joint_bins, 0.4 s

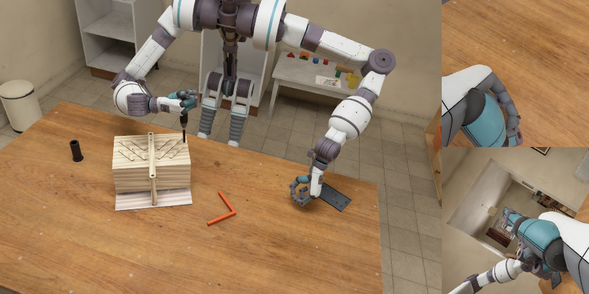R joints 43 32 -30 112 128 -58 23, 502 29 413, -72 69 11, 69 71 8, 0, tips 85 117 98, 32 52 84, 7 45 70. L joints 15 83 -32 108 67 -31 89, 533 472 47, 8 -66 -74, -65 -60 47, 0, tips 24 -50 132, 28 -66 135, 9 -56 78. Torso joints 516. Base. Camera 1587 381 1150, -74 -17 -65, -29 95 8

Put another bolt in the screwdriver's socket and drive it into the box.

156 97 103 106 118 127 135 0 128 128 128 128 128 128 128 128 128 128 111 142 120 219 144 42 0 128 128 128 128 128 128 128 128 128 127 128 128 128
